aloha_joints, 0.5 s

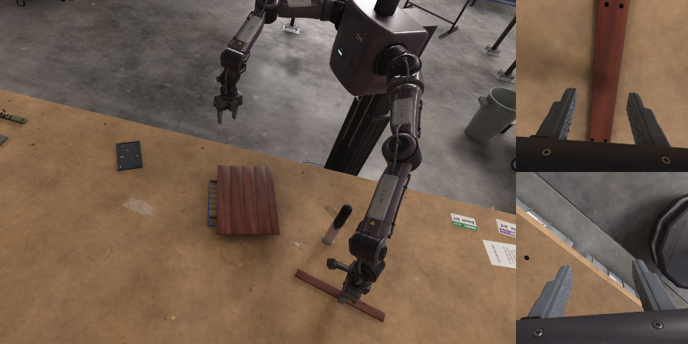R joints 88 14 -109 66 -71 5 37, 562 -85 108, 0 0 -100, -96 -27 0, 60. L joints 65 62 -104 24 -62 27 16, 377 709 42, -1 0 -100, -70 -72 0, 51. Torso joints 762. Base. Camera 868 915 1038, -29 -57 -77, -94 31 12
[1.132, 1.084, -1.821, 0.412, -1.079, 0.477, 0.279, 0.46, 1.529, 0.251, -1.902, 1.153, -1.239, 0.092, 0.649, 0.54, 0.762, 0.000, 0.000, 0.000]

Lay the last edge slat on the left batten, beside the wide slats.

[1.050, 0.962, -1.921, 0.263, -0.977, 0.620, 0.356, 0.46, 1.529, 0.251, -1.902, 1.155, -1.240, 0.091, 0.650, 0.54, 0.762, 0.000, 0.000, 0.000]
